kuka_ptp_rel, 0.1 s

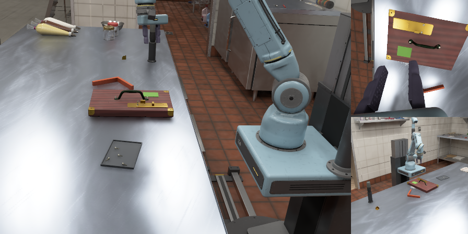R joints 22 30 -18 78 -16 101 -4, 507 -263 269, -8 20 -98, 93 37 0, 35. Torso joints 432. Base. Camera 582 1032 586, -14 -89 -43, -99 12 7

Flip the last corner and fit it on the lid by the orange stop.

SET_base({forward 0.1, left -12.1, turn_left 0.00})
